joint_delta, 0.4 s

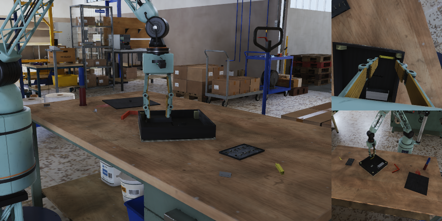R joints 48 32 110 0 37 74, 505 -524 115, 0 0 -100, -85 53 0, 67. Torso joints 5. Base. Camera -318 -1577 419, 62 75 -22, 77 -63 0

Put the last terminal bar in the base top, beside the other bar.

R500500500500500499500 B500471500
